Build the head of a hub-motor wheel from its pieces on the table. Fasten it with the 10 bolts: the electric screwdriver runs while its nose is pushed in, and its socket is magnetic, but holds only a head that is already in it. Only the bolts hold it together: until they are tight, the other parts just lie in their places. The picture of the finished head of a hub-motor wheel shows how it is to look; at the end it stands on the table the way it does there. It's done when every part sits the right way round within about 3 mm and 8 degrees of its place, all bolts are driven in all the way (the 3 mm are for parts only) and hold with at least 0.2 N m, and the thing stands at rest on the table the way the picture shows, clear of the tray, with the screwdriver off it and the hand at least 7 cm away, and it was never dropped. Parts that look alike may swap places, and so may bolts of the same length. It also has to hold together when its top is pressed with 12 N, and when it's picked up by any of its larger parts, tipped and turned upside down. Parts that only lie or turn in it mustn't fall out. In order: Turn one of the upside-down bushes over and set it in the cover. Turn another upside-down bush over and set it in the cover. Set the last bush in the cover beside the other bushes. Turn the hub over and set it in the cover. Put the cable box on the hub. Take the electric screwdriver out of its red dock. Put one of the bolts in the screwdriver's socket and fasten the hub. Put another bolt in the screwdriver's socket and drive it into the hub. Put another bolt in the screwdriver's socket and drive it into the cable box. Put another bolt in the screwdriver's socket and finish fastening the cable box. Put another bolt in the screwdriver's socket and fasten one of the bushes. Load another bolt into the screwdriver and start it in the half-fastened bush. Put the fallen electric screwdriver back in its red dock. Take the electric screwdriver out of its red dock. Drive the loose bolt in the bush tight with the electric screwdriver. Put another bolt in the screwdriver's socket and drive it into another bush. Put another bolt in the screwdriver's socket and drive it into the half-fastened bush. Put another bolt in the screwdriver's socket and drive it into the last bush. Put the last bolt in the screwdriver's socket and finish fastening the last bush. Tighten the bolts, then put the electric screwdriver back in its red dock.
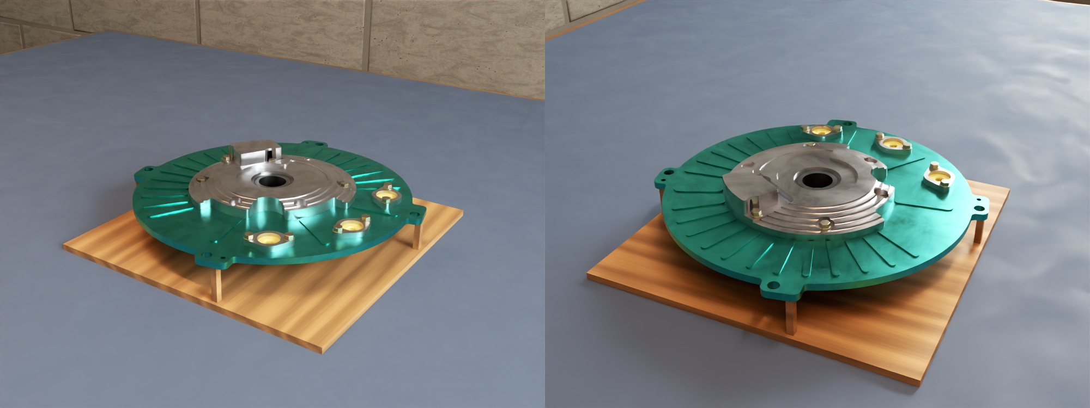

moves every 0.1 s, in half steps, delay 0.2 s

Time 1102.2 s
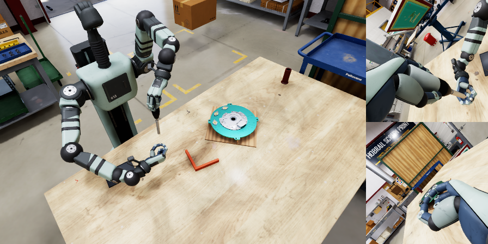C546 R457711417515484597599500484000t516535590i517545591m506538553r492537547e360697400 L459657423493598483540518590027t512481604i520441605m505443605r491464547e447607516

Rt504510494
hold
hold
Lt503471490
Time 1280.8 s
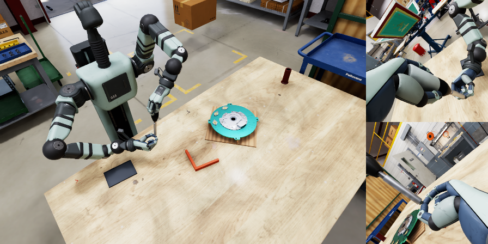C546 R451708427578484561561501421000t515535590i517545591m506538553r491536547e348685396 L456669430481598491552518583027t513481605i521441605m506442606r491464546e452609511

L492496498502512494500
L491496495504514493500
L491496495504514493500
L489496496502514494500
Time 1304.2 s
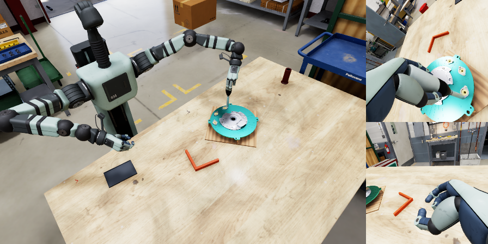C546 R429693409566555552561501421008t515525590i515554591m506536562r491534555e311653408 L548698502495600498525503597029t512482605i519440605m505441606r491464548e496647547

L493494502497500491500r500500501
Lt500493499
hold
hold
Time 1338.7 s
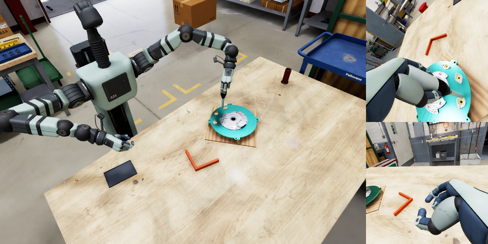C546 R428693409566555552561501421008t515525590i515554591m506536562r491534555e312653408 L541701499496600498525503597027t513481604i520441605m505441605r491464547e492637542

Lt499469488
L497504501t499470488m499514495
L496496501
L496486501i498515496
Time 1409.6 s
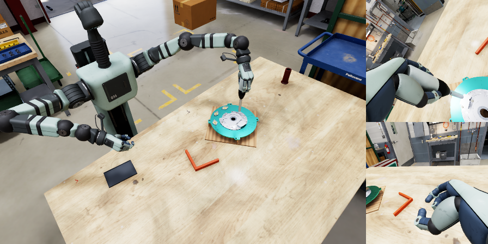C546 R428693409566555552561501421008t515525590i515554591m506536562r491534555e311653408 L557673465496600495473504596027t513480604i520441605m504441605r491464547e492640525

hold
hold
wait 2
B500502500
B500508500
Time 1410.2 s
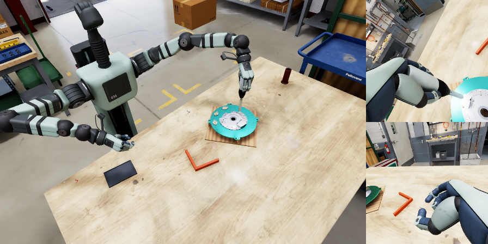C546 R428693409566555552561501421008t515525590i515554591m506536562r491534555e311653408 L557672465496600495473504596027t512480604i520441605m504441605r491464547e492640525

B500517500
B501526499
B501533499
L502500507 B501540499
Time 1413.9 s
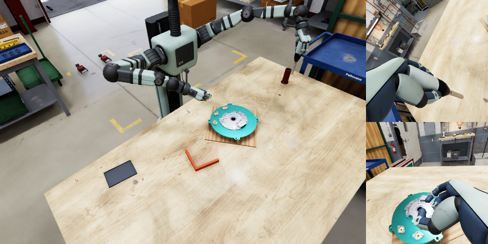C546 R518693482567555551560501420008t515525590i515554591m506536562r491534555e401653484 L647672538496600495475504597027t513480604i520441605m504441605r491464547e583640598

L507476544500484500500
L512480565500478500500
L518488581500472500500
L520500588500470500500
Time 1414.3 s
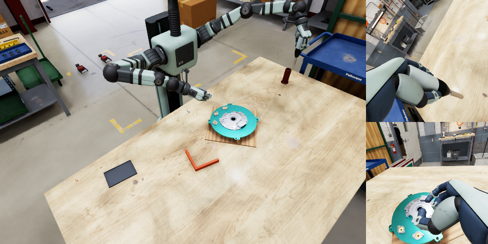C546 R518693482567555551560501420008t515525590i515554591m506536562r491534555e401653484 L649668545496600495465503594027t513480604i520441605m504441605r491464547e582636602

L519512584500470500500
L517528577500472500500
L515538564503476499500m501515494
L512538548503482499500
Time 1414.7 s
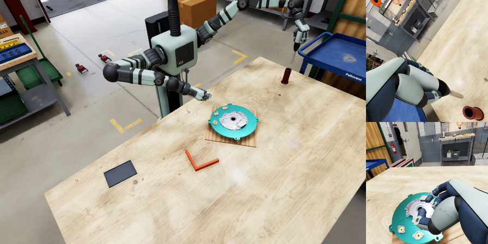C546 R518693483567555551560501420008t515525590i515554591m506536562r491534555e401653484 L654670563497600494445504584027t513480604i520441605m504441605r491464547e577627610

L507532532500488500500
L503524518500492500500
L499514508
L497504503
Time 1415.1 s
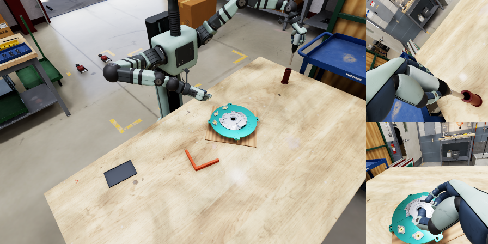C546 R518693483567555551560501420008t515525590i515554591m506536562r491534555e401653484 L657679573498600494435503576027t513480604i520441605m506441605r491464547e575625612

L496498501
hold
hold
hold
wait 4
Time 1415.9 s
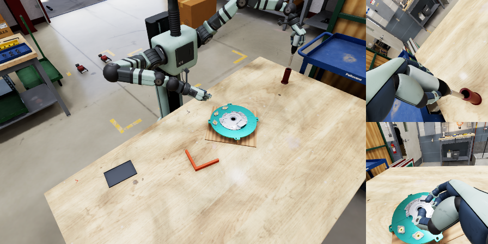C546 R518693482567555551560501420008t515525590i515554591m506536562r491534555e401653484 L657680573498600494435503576027t513480604i520441605m506441605r491464547e575625612

Lm499515494
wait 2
L496498499
L497502497
L494508494
L492514491501500498500
L494522492t503472490
L494530492
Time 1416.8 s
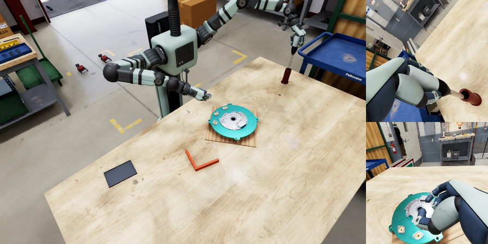C546 R518693483567555550560501420008t515525590i515554591m506536562r491534555e401653484 L657682572498600494435503576027t513480604i520441605m506441605r491464547e575625611

L497540497
L497544501
L497546503
L496544501
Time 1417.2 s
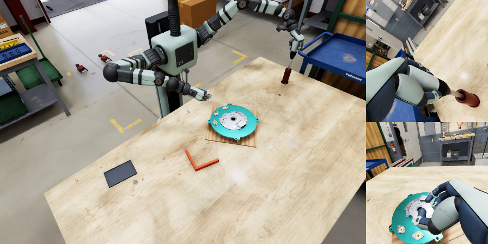C546 R518693482567555551560501420008t515525590i515554591m506536562r491534555e401653484 L656689571498600495435503576027t513480604i520441605m506441605r491464547e576626608

L496542501
L496540499
L496530499
L496516501
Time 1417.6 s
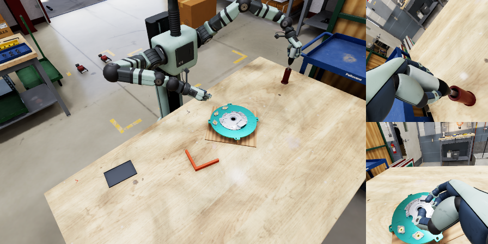C546 R518693482567555551560501420008t515525590i515554591m506536562r491534555e401653484 L656700571498600495435503576027t513480604i520441605m506441605r491464547e578629607

L496506501
hold
hold
hold
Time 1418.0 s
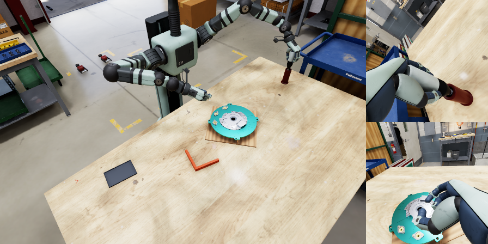C546 R518693482567555551560501420008t515525590i515554591m506536562r491534555e401653484 L656705571498600495435503576027t513480604i520441605m506441605r491464547e579631606

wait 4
L497496501
L499498502
L499502502
L497506501
L497508501
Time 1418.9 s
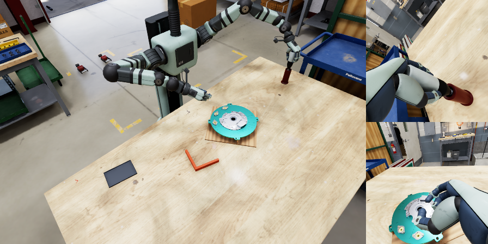C546 R518693482567555551560501420008t515525590i515554591m506536562r491534555e401653484 L656706571498600495435503576027t513480604i520441605m506441605r491464547e579631606

L498506499
L498506499
L497506501
L497504503
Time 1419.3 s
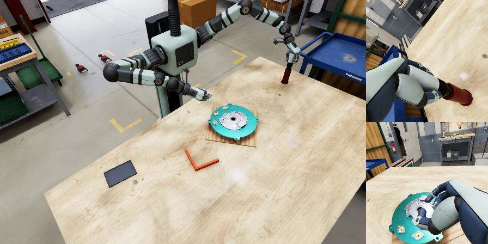C546 R518693482567555551560501420008t515525590i515554591m506536562r491534555e401653484 L656708570499600495435503576027t513480604i520441605m506441605r491464547e580632606

L497504503
L497504501
L496500501
hold
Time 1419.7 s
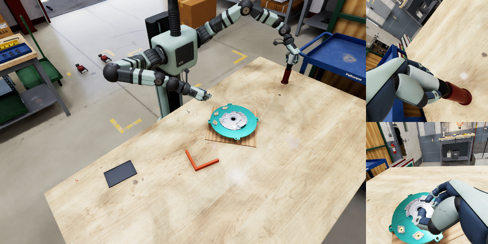C546 R518693482567555551560501420008t515525590i515554591m506536562r491534555e401653484 L656710571499600495435503576027t513480604i520441605m506441605r491464547e581633606

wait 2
L497498501t501481494i499509498m499510496
Lt500495499i500502499m500503499
Lt500501500i500499500m500499500
hold
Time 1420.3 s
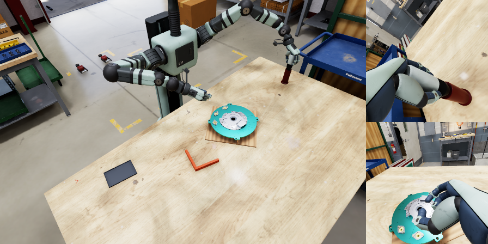C546 R518693482567555551560501420008t515525590i515554591m506536562r491534555e401653484 L656711571499600495435503576027t513481604i520441605m505441605r491464547e581633606

Lt500501500
Li500499500m500499500
Lt500503500i500497500m500497500
Lt500507500i499492500m500493500r500501503
Lt500509500i499490500m500490500r500501504
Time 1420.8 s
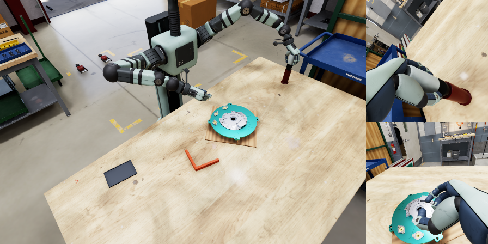C546 R518693482567555551560501420008t515525590i515554591m506536562r491534555e401653484 L656710571499600495435503576033t513483604i520438605m505438606r491464547e581633606

L497498501t500510500i500489500m500490500r500501504
Lt500508500m500493500r500501505
Li500497500r500501504
Lt500502500r500501503
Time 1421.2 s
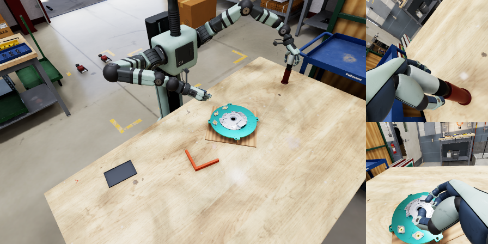C546 R518693482567555551560501420008t515525590i515554591m506536562r491534555e401653484 L656710571499600495435503576053t513493604i520427605m505427606r491465551e581633606

hold
L497496501r500500501
L497492501
L497484501
L497472501
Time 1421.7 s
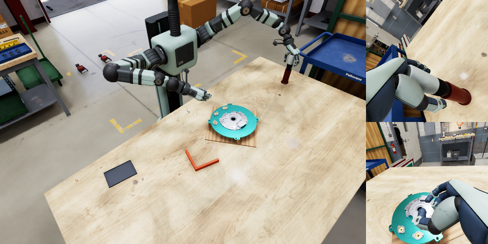C546 R518693482567555551560501420008t515525590i515554591m506536562r491534555e401653484 L656710571499600495435503576058t513496604i520425605m505425606r492466555e581633606

L496460501
L497450501
L499442502
L497438501
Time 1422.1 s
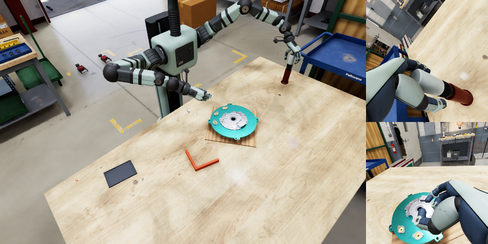C546 R518693482567555551560501420008t515525590i515554591m506536562r491534555e401653484 L656703571499600495435503576058t513496604i520425605m505425606r491466555e579630607

L497440501
L497450501
L497464501
L498476499
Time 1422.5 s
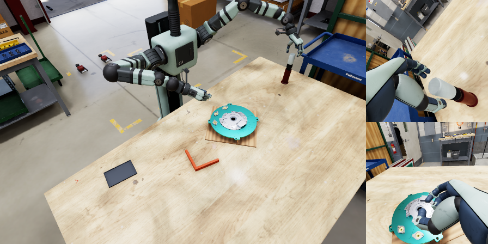C546 R518693482567555551560501420008t515525590i515554591m506536562r491534555e401653484 L656691571499600495435503576058t513496604i520425605m505425606r491466555e576626608

L500486500
L499494502
hold
hold
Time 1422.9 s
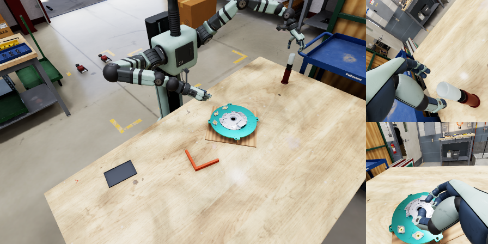C546 R518693482567555551560501420008t515525590i515554591m506536562r491534555e401653484 L656686571499600495435503576058t513496604i520425605m505425606r491466555e575625609

L497498501
hold
hold
hold
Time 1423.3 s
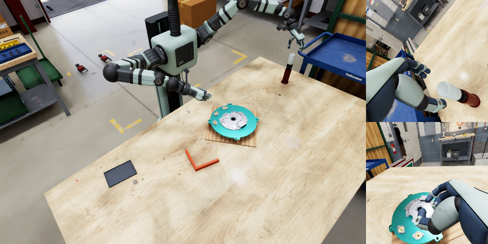C546 R518693482567555551560501420008t515525590i515554591m506536562r491534555e401653484 L656686571499600495435503576058t513496604i520425605m505425606r491466555e575625609

hold
hold
hold
hold
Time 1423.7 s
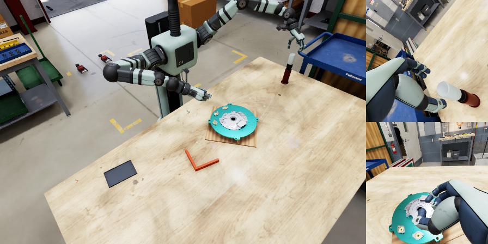C546 R518693482567555551560501420008t515525590i515554591m506536562r491534555e401653484 L656686571498600495435503576058t513496604i520425605m505425606r491466555e575625609

done
